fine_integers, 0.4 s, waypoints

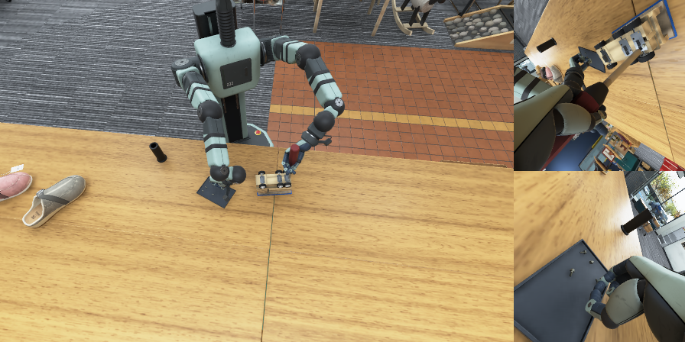R 517 -252 20, -2 -2 -100, -78 -62 2, 0, tips 15 34 90, 16 45 91, 6 36 58, -9 34 51. L 675 9 223, 78 -44 -44, 61 68 40, 0, tips 15 -52 99, 18 -65 106, 4 -34 102, -10 -49 102. Base. Camera 1013 -270 983, -45 18 -87, 40 92 -1
51658,-25213,2035,28095,-13532,-138,0,1515,3365,9030,1575,4481,9136,579,3645,5769,-855,3446,5125,67495,859,22324,9515,17919,-355,0,1503,-5239,9908,1760,-6530,10554,391,-3424,10214,-1019,-4925,10214,0,0,0

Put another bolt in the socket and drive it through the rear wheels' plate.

49739,-22821,3620,26773,-17446,-191,0,1543,3469,9000,1567,4372,9119,569,3642,5840,-855,3466,5190,66227,-818,22396,9324,18979,-1024,0,1716,-8035,7737,1759,-5809,10531,484,-2496,9719,-1019,-4991,10215,-14,-3,-1
